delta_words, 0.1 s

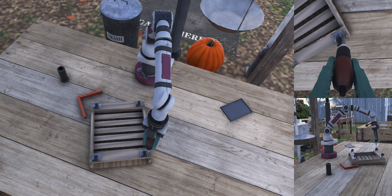R 65 789 320, -9 98 -16, 88 0 -48, 30. Camera 986, 6 83 56, 100 -7 0

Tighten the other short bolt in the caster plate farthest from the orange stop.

R down 4 away 1 tipaway 0 close 30
